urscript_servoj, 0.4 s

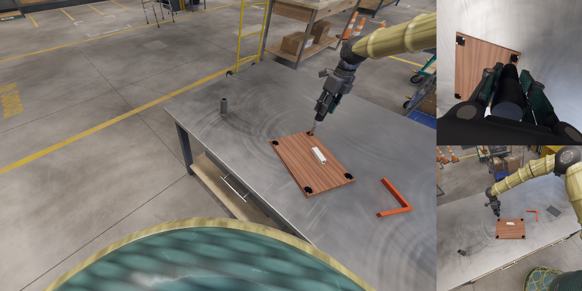R joints 133 29 23 90 -44 -59 -7, 810 -319 182, -5 0 -100, 50 -87 -2, 34. Torso joints 578. Camera 125 14 662, 63 12 -77, 19 -98 0
servoj([2.3191, 0.5061, 0.3961, 1.5715, -0.7640, -1.0311, -0.1169])
rq_move(177)
set_torso([0.578])

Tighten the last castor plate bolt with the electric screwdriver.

servoj([2.3131, 0.5080, 0.3959, 1.5725, -0.7652, -1.0230, -0.1173])
rq_move(255)
